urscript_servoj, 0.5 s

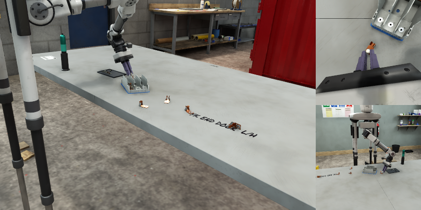R joints 19 104 -126 99 -94 78 153, 732 74 790, 11 -46 -88, -97 -26 2, 11. Torso joints 650. Base. Camera -193 -1081 1210, 65 65 -38, 72 -69 4
servoj([0.3373, 1.8172, -2.1989, 1.7323, -1.6365, 1.3585, 2.6653])
rq_move(230)
set_torso([0.650])
set_base([0.000, 0.000, 0.0000])

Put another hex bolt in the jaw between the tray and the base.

servoj([0.3362, 1.8078, -2.2058, 1.7296, -1.6442, 1.3514, 2.6686])
rq_move(254)
